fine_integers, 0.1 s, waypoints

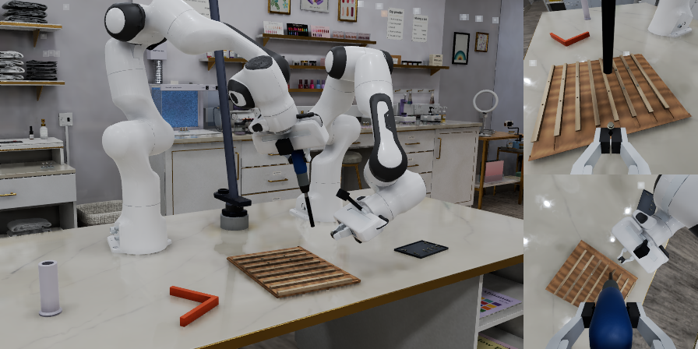R 454 -71 307, -5 49 -87, 88 43 19, 34. L 497 35 92, -30 -83 -47, -94 34 -1, 2. Camera 1574 -922 509, -82 54 -17, 55 84 1
45383,-7093,30719,-14072,-23908,-5892,3421,49659,3481,9188,12271,-17643,7439,185

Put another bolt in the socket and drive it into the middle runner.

45875,-6037,31530,-12481,-24424,-6307,36,49525,3840,9280,12176,-17508,7441,330
